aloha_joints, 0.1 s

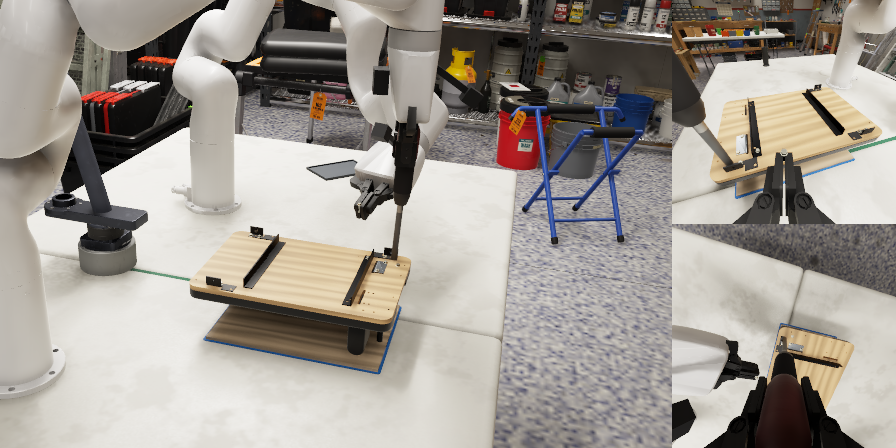R joints 12 23 33 81 -13 80 29, 522 14 290, 1 -1 -100, 26 -97 1, 33. L joints 131 -30 -119 127 49 57 -130, 458 75 162, -24 -88 -41, -96 27 0, 2. Camera 670 -1010 610, -22 89 -40, 96 26 5
[2.284, -0.521, -2.072, 2.222, 0.863, 0.998, -2.273, 0.02, 0.202, 0.395, 0.572, 1.412, -0.224, 1.397, 0.514, 0.38]

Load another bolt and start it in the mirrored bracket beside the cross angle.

[2.284, -0.521, -2.072, 2.222, 0.863, 0.998, -2.273, 0.00, 0.186, 0.380, 0.575, 1.440, -0.206, 1.369, 0.505, 0.00]
